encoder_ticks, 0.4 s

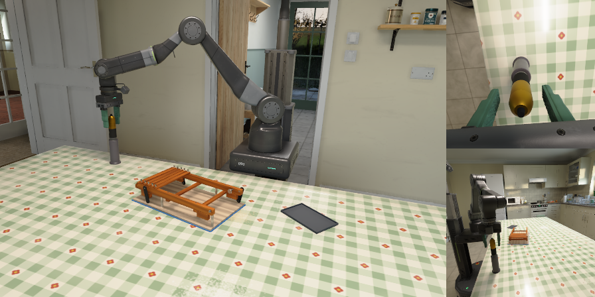R joints 61 54 52 0 75 29, 316 -602 178, 0 1 -100, 100 0 0, 60. Torso joints 432. Base. Camera 1383 274 504, -90 -32 -31, -34 94 3
2745,2658,2640,2046,2896,2378,60,432,0,0,2048

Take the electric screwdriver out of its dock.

2744,2677,2655,2046,2861,2378,60,432,0,0,2048
